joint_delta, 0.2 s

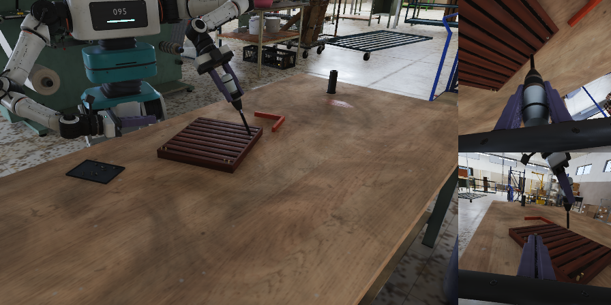R joints 30 38 -51 85 -43 55 -97, 438 -10 100, 0 99 -10, 100 0 0, 2. L joints 102 46 -111 116 -130 79 -105, 562 248 180, 62 24 -75, -5 96 26, 37. Torso joints 339. Base. Camera 1524 -322 559, -77 44 -47, 49 87 0

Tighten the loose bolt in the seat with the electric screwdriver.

R499500500501500500499499 L524499523518548524494463 B500500500
